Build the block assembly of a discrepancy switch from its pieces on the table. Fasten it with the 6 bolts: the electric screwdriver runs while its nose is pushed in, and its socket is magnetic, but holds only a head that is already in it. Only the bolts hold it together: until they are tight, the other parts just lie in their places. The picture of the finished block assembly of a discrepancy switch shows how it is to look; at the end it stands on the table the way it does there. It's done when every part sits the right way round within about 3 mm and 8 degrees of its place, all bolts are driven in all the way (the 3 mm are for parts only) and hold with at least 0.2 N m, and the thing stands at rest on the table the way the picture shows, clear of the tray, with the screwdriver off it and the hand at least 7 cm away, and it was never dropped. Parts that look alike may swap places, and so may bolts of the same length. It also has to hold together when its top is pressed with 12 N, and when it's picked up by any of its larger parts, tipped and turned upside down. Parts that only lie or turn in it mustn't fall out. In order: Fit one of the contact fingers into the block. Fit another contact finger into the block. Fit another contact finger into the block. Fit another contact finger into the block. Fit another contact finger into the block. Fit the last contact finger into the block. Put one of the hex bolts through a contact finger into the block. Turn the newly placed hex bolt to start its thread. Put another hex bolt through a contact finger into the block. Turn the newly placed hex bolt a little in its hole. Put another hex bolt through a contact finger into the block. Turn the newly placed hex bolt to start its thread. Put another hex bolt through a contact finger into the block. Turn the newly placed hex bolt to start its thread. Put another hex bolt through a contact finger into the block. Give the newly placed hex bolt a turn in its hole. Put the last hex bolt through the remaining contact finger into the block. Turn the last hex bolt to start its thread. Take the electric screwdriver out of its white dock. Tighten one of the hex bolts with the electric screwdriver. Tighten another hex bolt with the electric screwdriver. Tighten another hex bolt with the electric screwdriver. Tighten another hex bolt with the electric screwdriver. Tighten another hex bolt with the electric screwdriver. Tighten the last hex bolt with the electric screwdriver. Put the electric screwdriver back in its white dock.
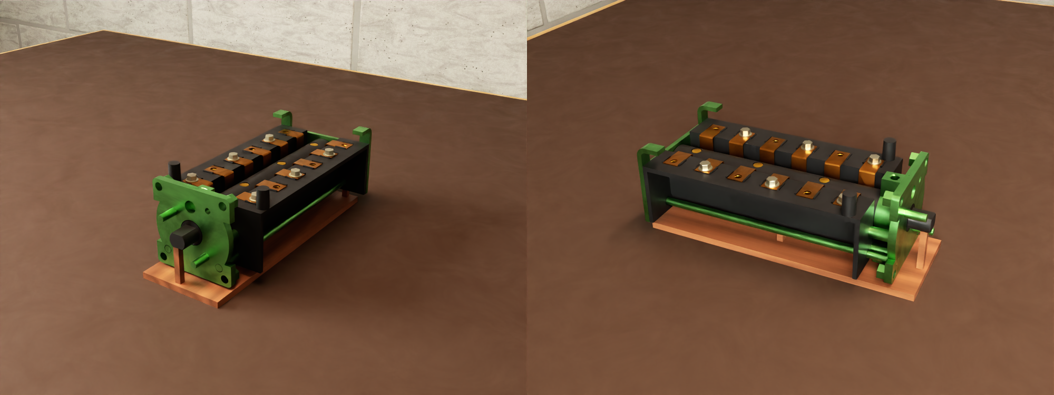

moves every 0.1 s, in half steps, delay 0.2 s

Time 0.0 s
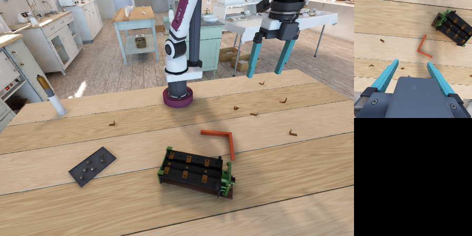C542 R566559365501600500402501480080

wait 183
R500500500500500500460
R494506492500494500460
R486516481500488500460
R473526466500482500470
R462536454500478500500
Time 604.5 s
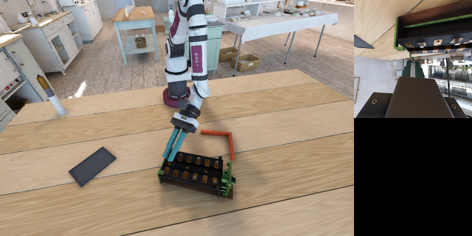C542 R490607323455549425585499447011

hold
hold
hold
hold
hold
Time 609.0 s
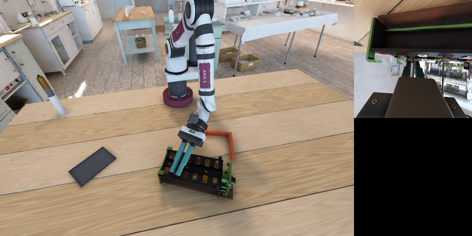C542 R494613315454546424586502449011

hold
R500502497
hold
hold
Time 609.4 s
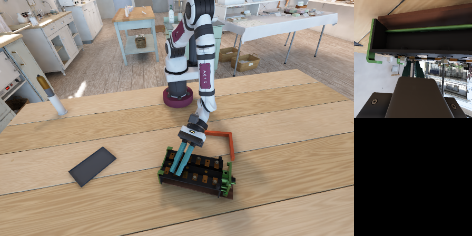C542 R494613315454546424586502449011

R502502499
R500502500
hold
hold
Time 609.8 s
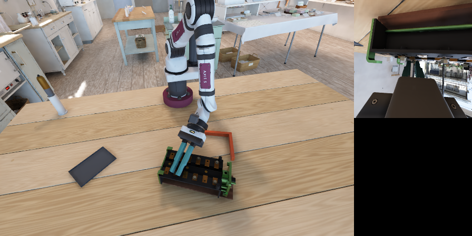C542 R494613315454546424586502449011

hold
R499502498
hold
hold
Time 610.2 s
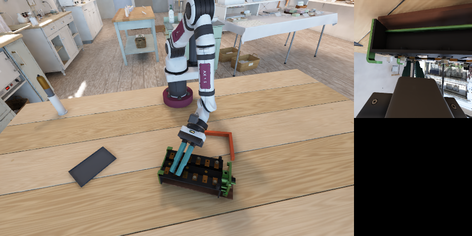C542 R494613315454546424586502449011

hold
hold
hold
hold
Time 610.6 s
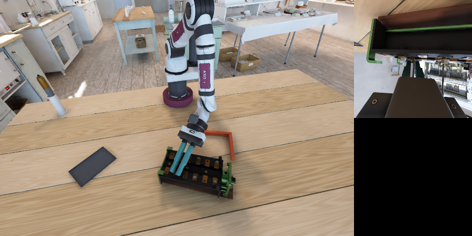C542 R494613315454546424586502449011

hold
hold
hold
hold
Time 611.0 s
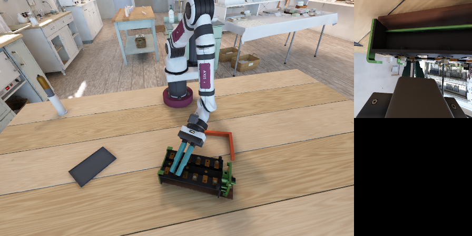C542 R494613315454546424586502449011

hold
hold
hold
R500500500
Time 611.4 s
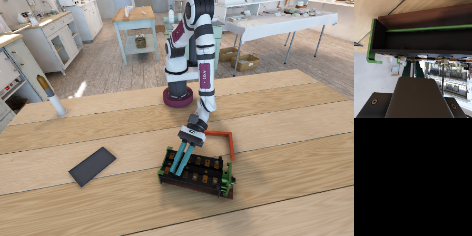C542 R494613315454546424586501449011

R500500500500500500515
R500500500500500500504
R500498500
R500494500
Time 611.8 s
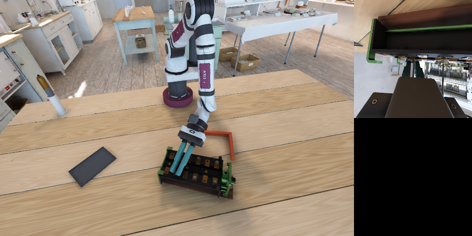C542 R494613315454546424586502449022

R500490500500500500503
R500486500502500499500
R500486500505500496500
R500492500511500492500
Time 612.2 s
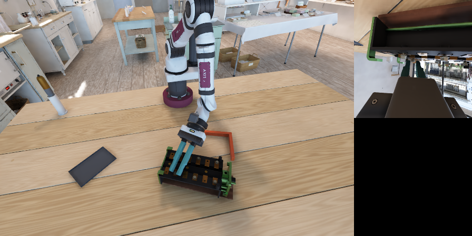C542 R494612315454546424586501449018

R500496500521502488500
R500498503529504482500
R501498504535502477500
R501498504537502476500
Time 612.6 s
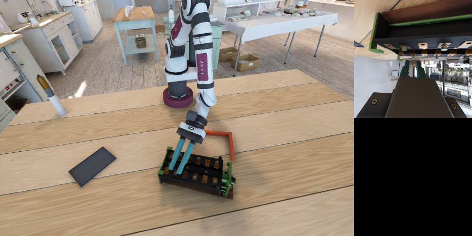C542 R494610315457558431586501448018

R501496502535502477500
R501496502531502478500
R501498502529502479500
R501500502532502479500
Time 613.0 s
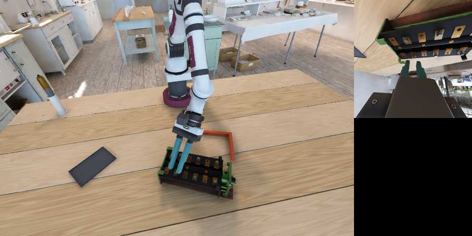C542 R494610316469581450585500447018

R502502503536502479500
R504502505540502476500
R505502504540502476500
R505502504535502477500
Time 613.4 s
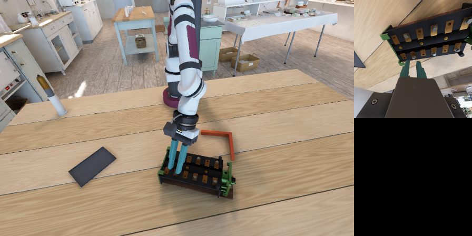C542 R494610316482594472584500445018

R504502505529502482500
R502504503521502488500
R501506502513502491500
hold
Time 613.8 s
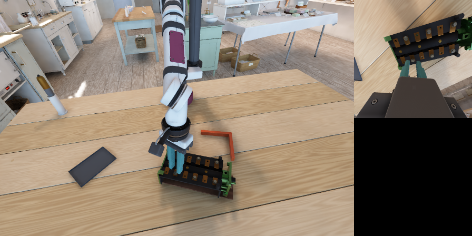C542 R496610317497600497583501444018

hold
hold
hold
hold
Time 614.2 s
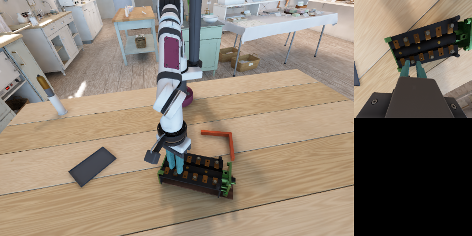C542 R496611317500600500582500443018

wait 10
R500500500500498500497
R499504498501494502507
R498508497501490502500
R496512495500490500500
R496514495499494498500
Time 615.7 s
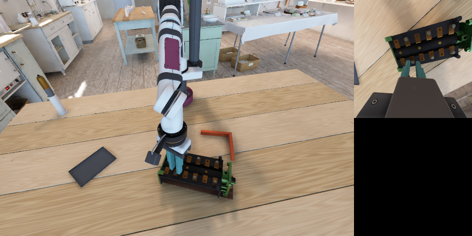C542 R495612317499600501585501447015

R499514498
R498510501500498500500
hold
R500502500
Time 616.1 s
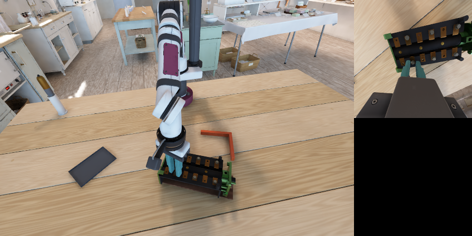C542 R495615316500600501586500449015

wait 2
R500500500500500500495
hold
R500500500500500500495
R500500500500500500504
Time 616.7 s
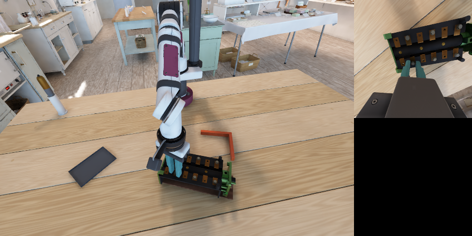C542 R495615316500600501586500450015

R500500500500500500504
hold
hold
R500500500500500500504
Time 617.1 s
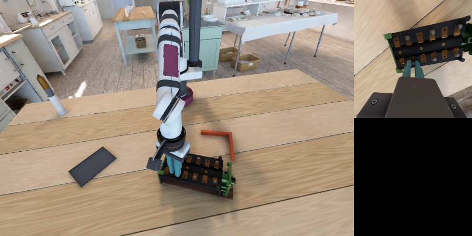C542 R495615316500600501586501450008

hold
hold
hold
hold
